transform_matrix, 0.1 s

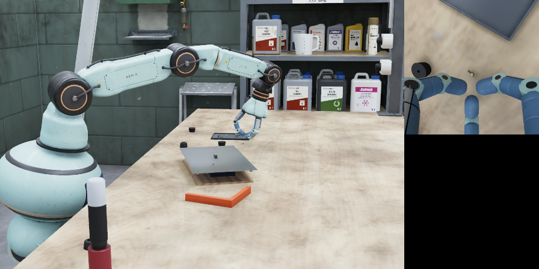R 463 406 790, -32 -1 -95, 95 0 -32, 14, tips 0 -15 133, 13 7 133, -13 8 133. Base. Camera 687 -1643 1244, -18 96 -21, 98 18 -1
matrix: -0.006 0.947 -0.321 0.463 1.000 0.004 -0.006 0.406 -0.005 -0.321 -0.947 0.790; gripper: 0.014; thumb: 0.000 -0.015 0.133; index: 0.013 0.007 0.133; middle: -0.013 0.008 0.133
base: 0.000 0.000 0.000

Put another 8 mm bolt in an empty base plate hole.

matrix: -0.001 0.947 -0.320 0.457 1.000 -0.002 -0.009 0.409 -0.009 -0.320 -0.947 0.779
